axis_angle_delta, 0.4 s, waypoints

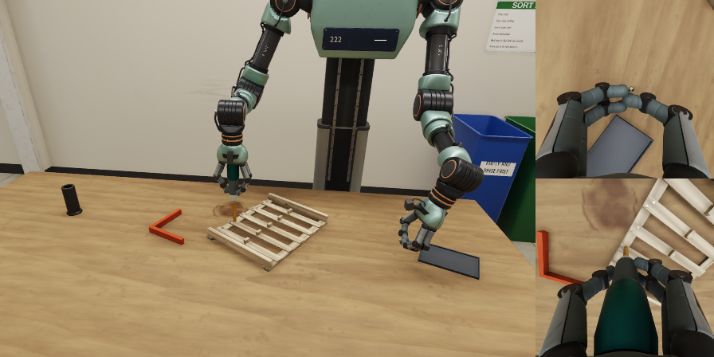R 403 -357 131, 1 -2 -100, -4 100 -2, 21, tips 0 -19 145, 12 20 146, -12 17 146. L 508 135 54, -1 -40 -92, -97 -21 10, 0, tips 0 6 128, 12 -4 130, -12 -4 130. Base. Camera 1306 -138 605, -90 -11 -43, -13 99 1

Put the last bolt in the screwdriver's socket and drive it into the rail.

right position: -0.1 0.0 -0.5; rotation: 0.50 0.79 -0.34 0.2; gripper: 0.6; thumb: 0.0 2.2 -1.1; index: 0.0 -2.0 -0.8; middle: 0.0 -1.5 -0.6
left position: 1.3 -5.8 1.3; rotation: -0.50 0.44 0.74 29.4; thumb: 0.0 -0.2 -0.1; index: 0.0 0.2 -0.1; middle: 0.0 0.1 0.0
base: 0.0 0.0 0.0
